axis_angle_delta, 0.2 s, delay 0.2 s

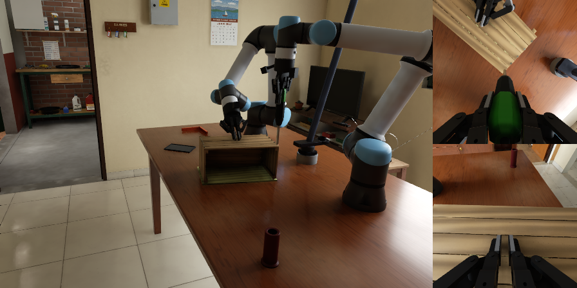R 404 23 182, 13 76 -64, 98 -17 0, 10. L 271 132 356, 1 -3 -100, -86 -50 1, 33. Camera 963 1176 561, -36 -88 -31, -93 37 2

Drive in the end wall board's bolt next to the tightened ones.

right position: 0.0 0.0 -0.3; rotation: -0.85 0.49 -0.20 0.5
left position: 0.0 0.0 -0.4; rotation: 0.72 -0.69 0.01 0.1; gripper: 2.5
